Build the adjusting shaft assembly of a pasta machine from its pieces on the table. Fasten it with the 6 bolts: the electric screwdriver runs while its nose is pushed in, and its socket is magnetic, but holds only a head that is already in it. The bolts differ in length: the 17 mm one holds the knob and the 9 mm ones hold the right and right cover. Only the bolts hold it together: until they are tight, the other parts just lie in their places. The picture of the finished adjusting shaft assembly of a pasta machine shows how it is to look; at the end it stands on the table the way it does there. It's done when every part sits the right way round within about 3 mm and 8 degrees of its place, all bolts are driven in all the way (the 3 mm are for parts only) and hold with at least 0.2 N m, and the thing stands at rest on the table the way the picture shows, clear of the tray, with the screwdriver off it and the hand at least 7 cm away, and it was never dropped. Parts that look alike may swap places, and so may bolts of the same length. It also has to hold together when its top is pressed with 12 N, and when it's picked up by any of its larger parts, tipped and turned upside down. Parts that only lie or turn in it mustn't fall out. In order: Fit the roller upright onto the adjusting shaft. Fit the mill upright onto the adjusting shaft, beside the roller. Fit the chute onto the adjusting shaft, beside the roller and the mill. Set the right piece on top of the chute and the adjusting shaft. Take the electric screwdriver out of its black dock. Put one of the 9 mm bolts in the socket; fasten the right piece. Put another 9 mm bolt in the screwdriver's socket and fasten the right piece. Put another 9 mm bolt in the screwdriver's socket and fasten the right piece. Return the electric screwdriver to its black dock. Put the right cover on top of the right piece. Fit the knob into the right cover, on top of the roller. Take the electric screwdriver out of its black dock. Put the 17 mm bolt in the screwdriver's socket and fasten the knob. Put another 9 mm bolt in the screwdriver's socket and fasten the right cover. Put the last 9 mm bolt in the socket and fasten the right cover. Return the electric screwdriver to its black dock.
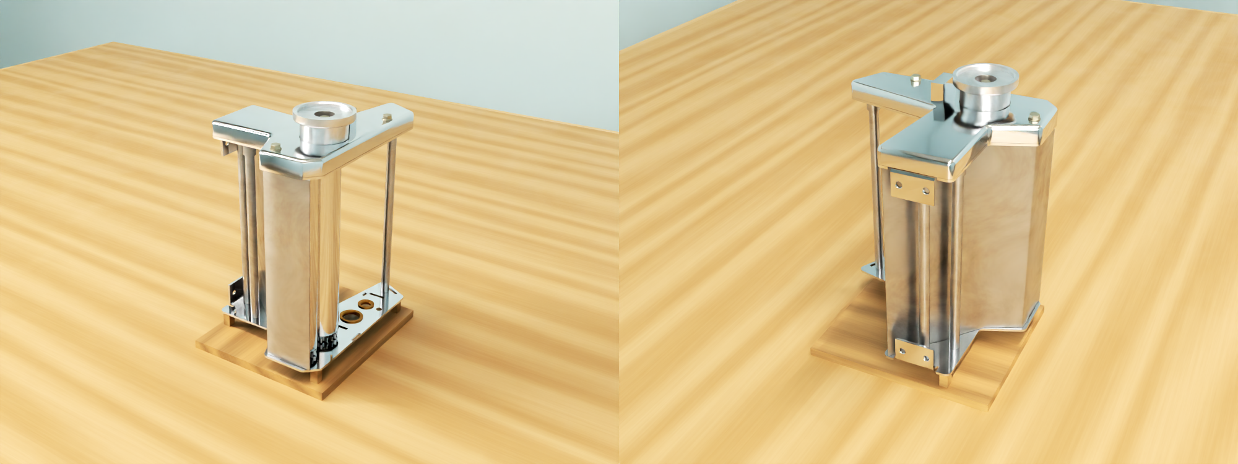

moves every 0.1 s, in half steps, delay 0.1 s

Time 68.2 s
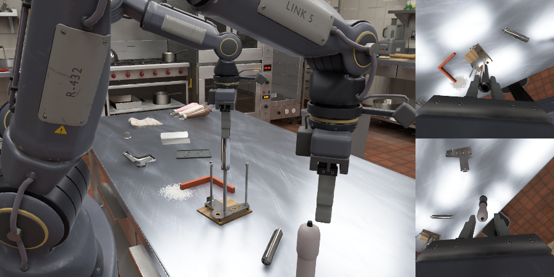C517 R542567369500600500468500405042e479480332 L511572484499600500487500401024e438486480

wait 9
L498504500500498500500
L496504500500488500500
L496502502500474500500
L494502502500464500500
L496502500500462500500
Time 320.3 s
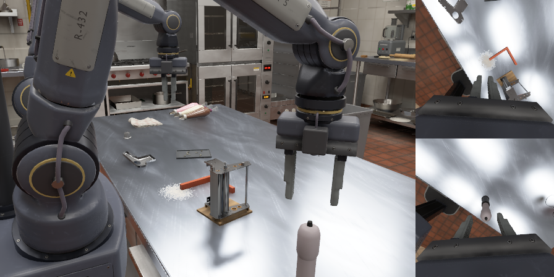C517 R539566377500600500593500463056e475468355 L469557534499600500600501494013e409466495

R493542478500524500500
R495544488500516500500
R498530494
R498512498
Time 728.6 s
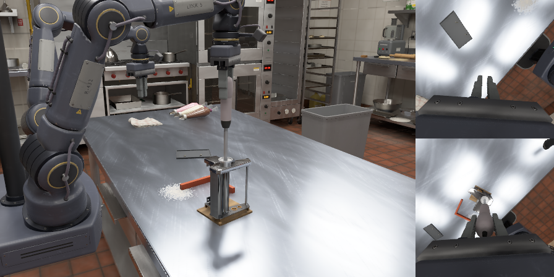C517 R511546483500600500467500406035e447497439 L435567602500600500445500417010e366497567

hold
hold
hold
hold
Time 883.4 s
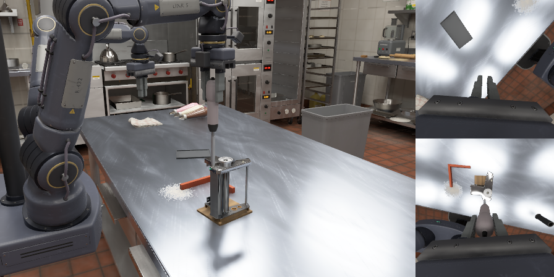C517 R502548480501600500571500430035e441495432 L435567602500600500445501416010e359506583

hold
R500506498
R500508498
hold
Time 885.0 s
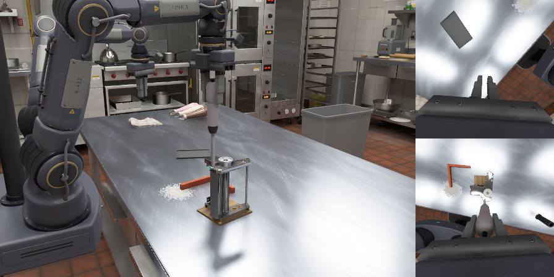C517 R502549480501600500572500430035e441495432 L435567602500600500445501416010e359506583

hold
R498508500
hold
hold
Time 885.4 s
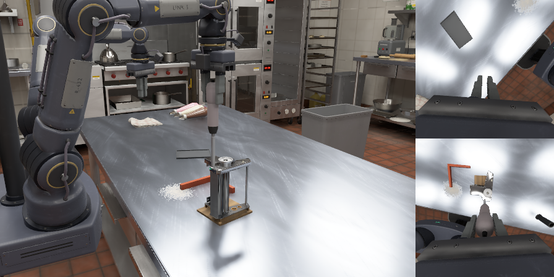C517 R503549480500600500572500430035e441495432 L435567602500600500445501416010e359506583

R500508498
hold
hold
hold
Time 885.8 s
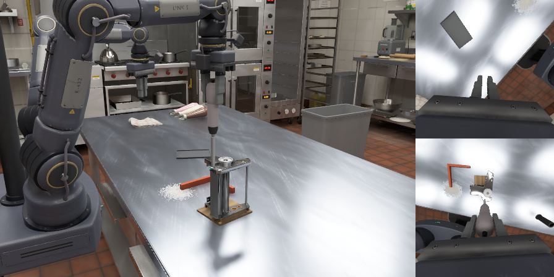C517 R503549480500600500572500430035e441495432 L435567602500600500445501416010e359506583

R498508498
hold
hold
hold
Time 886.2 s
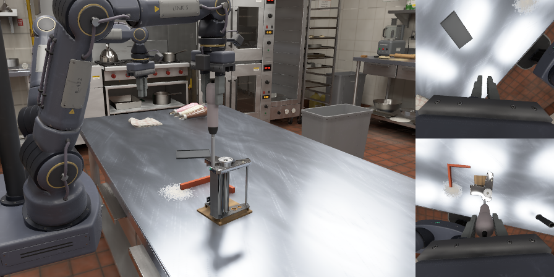C517 R502549480501600500572500430035e441495432 L435567602500600500445501416010e359506583

R500508500
hold
hold
R498508498
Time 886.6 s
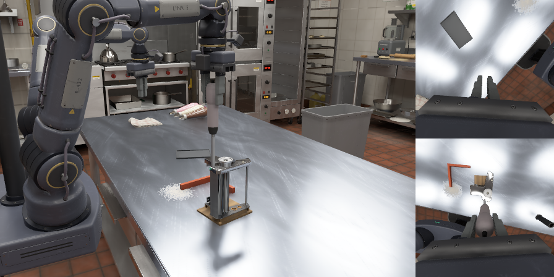C517 R503549480500600500572500430035e441495432 L435567602500600500445501416010e359506583

hold
hold
hold
hold
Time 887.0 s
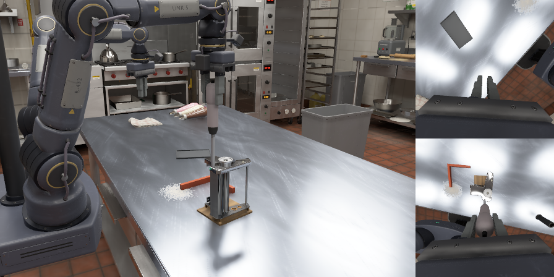C517 R502549480501600500572500430035e441495432 L435567602500600500445501416010e359506583

hold
hold
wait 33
R498500500
R498478498
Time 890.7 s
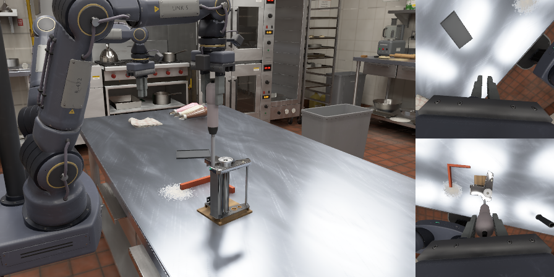C517 R502549480501600500572500430035e441495432 L435567602500600500445501416010e359506583

R495458492
R490448477
R483452457
R476462435
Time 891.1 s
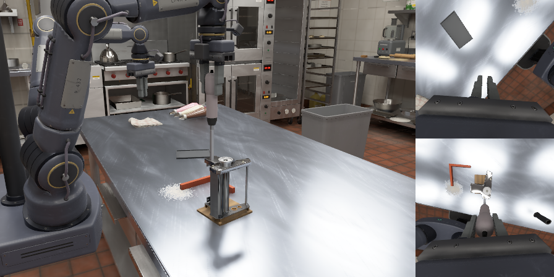C517 R501540476500600501572500430035e438494430 L435567602500600500445500416010e359506583

R473472426500500502500
R475478432
R481484449
hold
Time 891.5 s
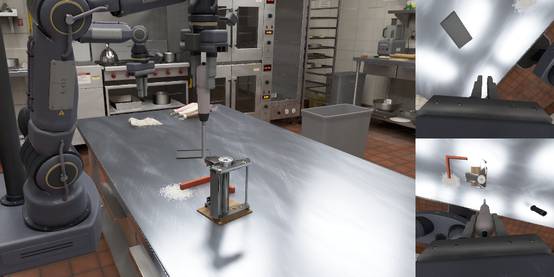C517 R496536463499600501572501430035e431494422 L435567602500600500445501416010e359506583

R495496492
hold
hold
hold
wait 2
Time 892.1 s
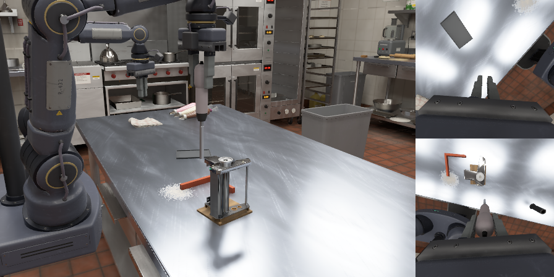C517 R496536462499600501571501430035e431494422 L435567602500600500445501416010e359506583

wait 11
B499495500
B499485500
B498473500
B496462499
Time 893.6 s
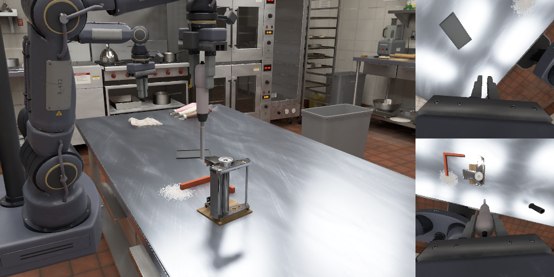C517 R497535460500600500572500430035e432494420 L436568600500600500445500416010e360506581

B495453499
B494445500
B494439500
B494432499
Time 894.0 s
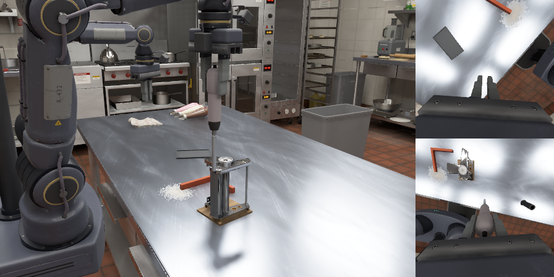C517 R504536440499600500571501430035e438494403 L444567580500600500445500417010e367506564

B494431499
B493428499
B493430499
B493433499
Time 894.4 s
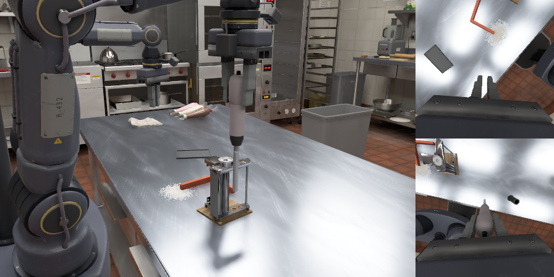C517 R516536409499600501571501430035e451494369 L456567549500600500445501417010e380506530

B494438500
B494443500
B495451499
B496461499
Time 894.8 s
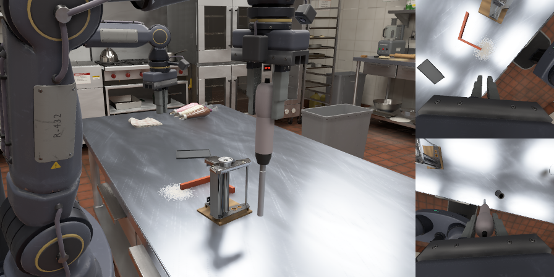C517 R524536389499600501571501430035e457494351 L464567529500600501445501417010e386506513

B497472500
B498482500
hold
hold
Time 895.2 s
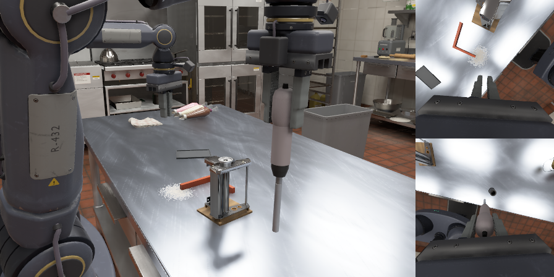C517 R527536378499600501571501430035e462494339 L468567519500600501444501417010e391506501

hold
hold
hold
hold
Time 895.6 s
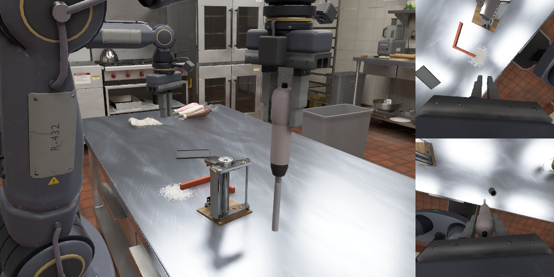C517 R527536379499600501571501430035e462494339 L468567519500600500444501417010e391506500

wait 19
R500500498
R509516491
R523536484
R535556478
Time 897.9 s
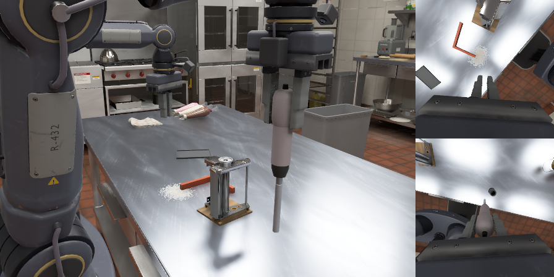C517 R528537379499600501571501430035e462494339 L467567519500600500444501417010e391506501

R540566475500498498500
R538566475
R533558478
R519546485
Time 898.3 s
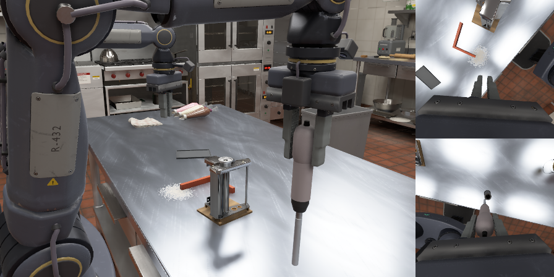C517 R535550374500600501572500430035e465494340 L468567519500600500444501417010e391506501

R508534493
R500518498
hold
hold
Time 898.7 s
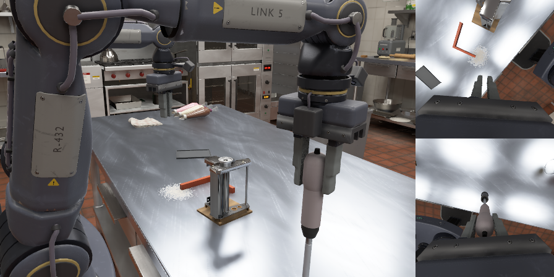C517 R538558372500600500572500430035e466495341 L468567519500600500444501417010e391506500

hold
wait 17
R498500498
R498506500
R496514500
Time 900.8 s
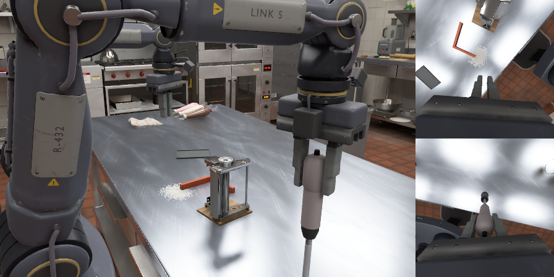C517 R538559372500600500572500430035e466495341 L468567519500600500444501417010e391506500

R498520500
R498536498
R498558498
R498574498
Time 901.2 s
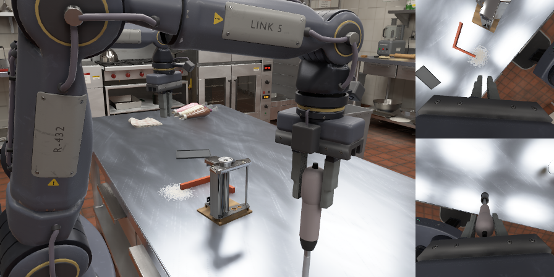C517 R538567372500600500572500430035e467495341 L467567519500600500444501417010e391506500

R498578498
R498570498
R498552498
R498536498
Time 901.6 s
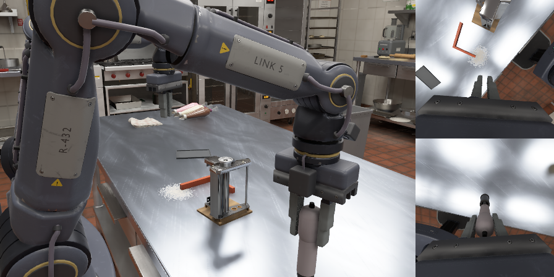C517 R538581372500600500572500430035e470496342 L468567519500600500444501417010e391506501

R498524498
R498516498
R498510500
R498506500
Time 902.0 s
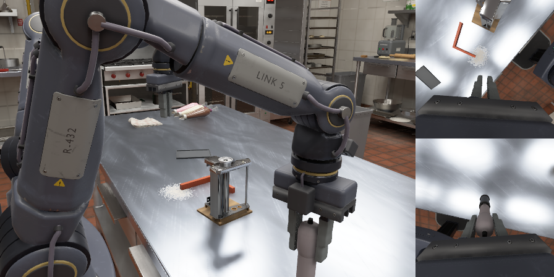C517 R538586372500600501572500430035e472496343 L468567519500600500444501417010e391506500

hold
R498500498
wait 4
R498500498500500500515
hold
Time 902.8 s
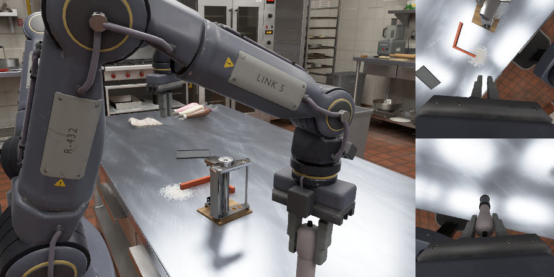C517 R538587372500600501572500430035e473496343 L468567519500600500444501417010e391506500

hold
hold
hold
hold
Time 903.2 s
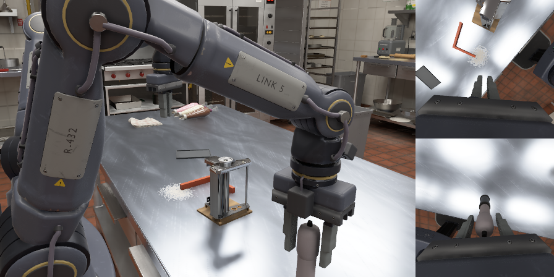C517 R538588372500600500572500431050e473496343 L468567519500600500444501417010e391506501

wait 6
R498486500
R500460500
R500430498
R498414498
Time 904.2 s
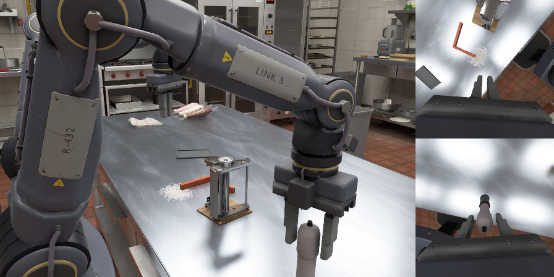C517 R538582372500600500572500430050e472496343 L468567519500600500444501417010e391506501

R490410495
R479420489
R465434482
R454450477
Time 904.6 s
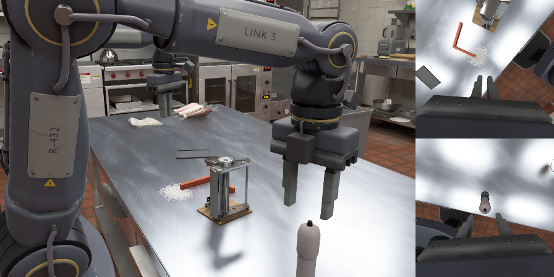C517 R536565371500600501572500430050e465495340 L467567519500600500444501417010e391506500

R458466479
R475484488
hold
hold
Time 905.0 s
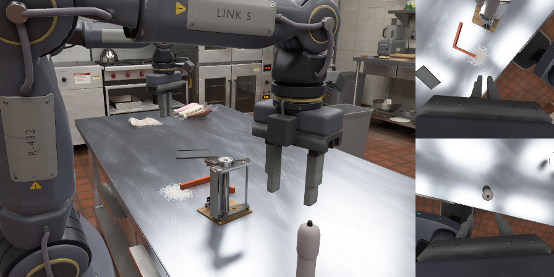C517 R529560368500600501572500430050e458494335 L467567519500600500444501417010e391506501

hold
hold
R498498498
hold
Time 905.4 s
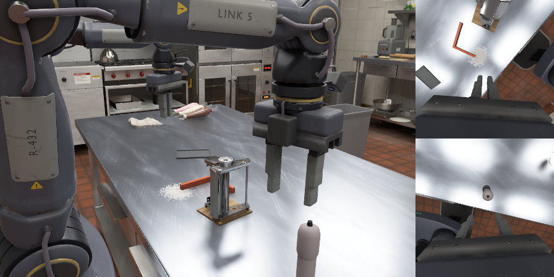C517 R529560368500600500572500430050e458494335 L467567519500600500444501417010e391506501

hold
hold
hold
hold
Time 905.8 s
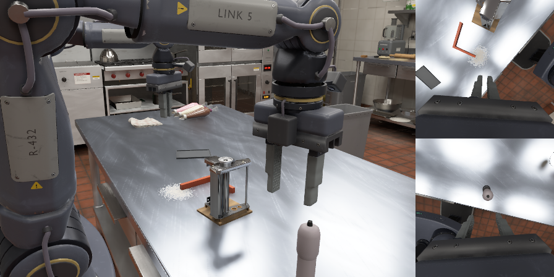C517 R529560368500600500572500430050e458494335 L467567519500600500444501417010e391506501

done
